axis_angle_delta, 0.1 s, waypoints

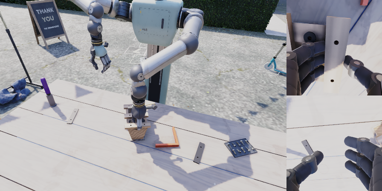R 454 -224 313, 0 0 -100, 1 100 0, 34, tips 0 -27 145, 23 25 146, 0 25 146, -23 25 146. L 637 86 125, -1 0 -100, 90 44 -1, 24, tips 0 22 144, 23 -20 146, 0 -20 146, -23 -21 146. Base. Camera 1225 291 807, -75 -24 -61, -32 95 3

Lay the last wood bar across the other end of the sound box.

right position: 0.0 0.1 0.0; rotation: 1.00 -0.10 0.01 0.4; gripper: 3.5; thumb: 0.0 0.0 0.0; index: 0.0 -0.1 -0.1; middle: 0.0 0.0 0.0; ring: 0.0 0.0 0.0
left position: 0.1 0.0 -0.2; rotation: -0.53 -0.79 -0.31 0.9; gripper: 1.0; thumb: 0.0 -2.9 -1.4; index: 0.0 1.8 -0.7; middle: 0.0 1.7 -0.6; ring: 0.0 1.7 -0.6
base: 0.0 0.0 0.0
